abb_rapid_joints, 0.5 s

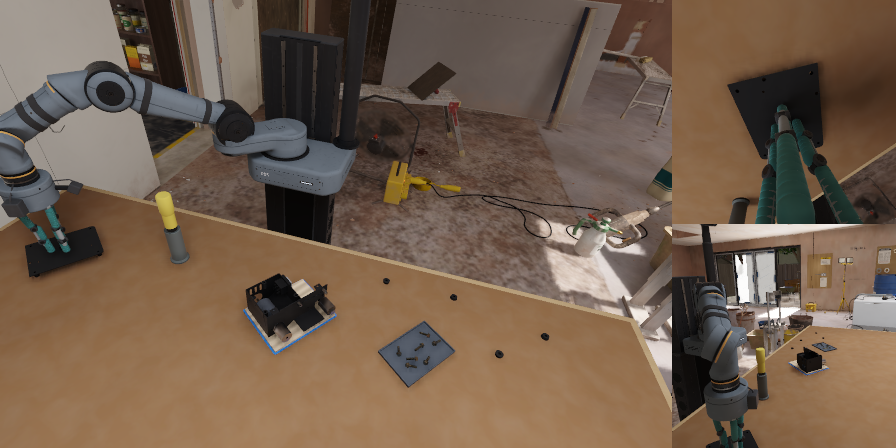R joints 47 -3 57 62 -20 72 -55, 517 -444 30, 0 0 -100, -14 -99 0, 26. Torso joints 664. Base. Camera 999 378 704, -76 -16 -63, -26 96 8
MoveAbsJ [46.7,-3.3,57.0,62.2,-19.9,71.7,-55.1], vmax, fine, tool0;
g_MoveTo 25.5;
Set_torso [664.2];
Set_base [0.0,0.0,0.0];

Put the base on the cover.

MoveAbsJ [46.7,-3.3,57.1,62.3,-19.8,71.4,-55.1], vmax, fine, tool0;
g_MoveTo 0.0;
Set_base [0.0,0.3,0.0];
